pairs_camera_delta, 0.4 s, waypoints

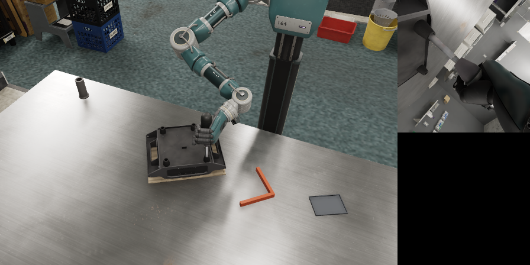R -35 12 1122, -99 13 8, 8 87 -49, 0, tips 37 64 103, 20 34 73, 5 33 74, -8 28 70, -21 27 70. Base. Camera 1010, 1 -70 -71

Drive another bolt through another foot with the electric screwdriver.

position x=+0 y=-11 z=-11 rotation rx=+0.7 ry=-0.4 rz=+0.3 thumb thumb_x=-3 thumb_y=+9 thumb_z=-6 index index_x=+1 index_y=+8 index_z=-20 middle middle_x=+0 middle_y=+8 middle_z=-20 ring ring_x=-1 ring_y=+13 ring_z=-20 little little_x=-2 little_y=+13 little_z=-25 | base forward=+0 left=+0 turn_left=+0.0
